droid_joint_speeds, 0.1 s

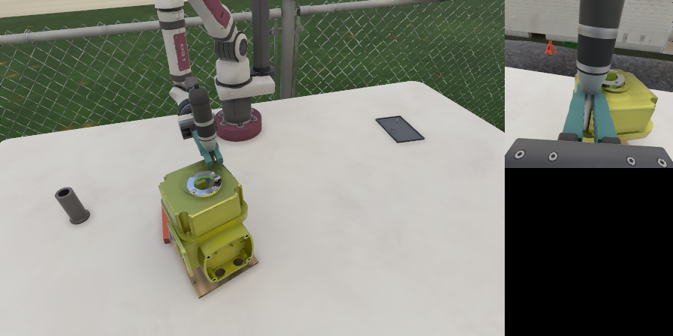R joints 40 34 143 100 95 -25, 418 -115 208, 98 17 -14, 17 -99 -2, 10. Camera 866 -125 561, -74 15 -65, 22 97 -4

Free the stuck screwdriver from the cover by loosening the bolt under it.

[0.00, 0.00, 0.00, 0.00, 0.00, 0.00, 1.00]
